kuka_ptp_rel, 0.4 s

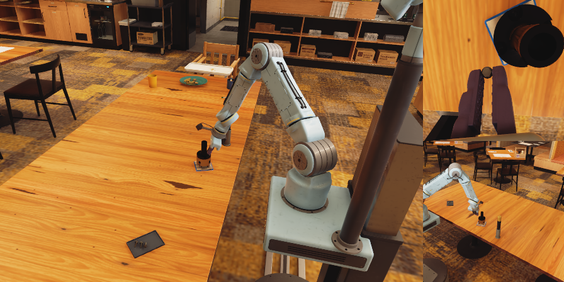R joints 51 47 13 115 -128 -12 -101, 475 -292 116, 36 7 -93, 21 -98 1, 10. Torso joints 583. Base. Camera 219 942 881, 17 -85 -49, -97 -22 4

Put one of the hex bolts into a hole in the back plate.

PTP_REL {A1 19.45, A2 7.05, A3 14.84, A4 -3.04, A5 6.04, A6 -3.23, A7 -21.78}
GRIP(0.0)
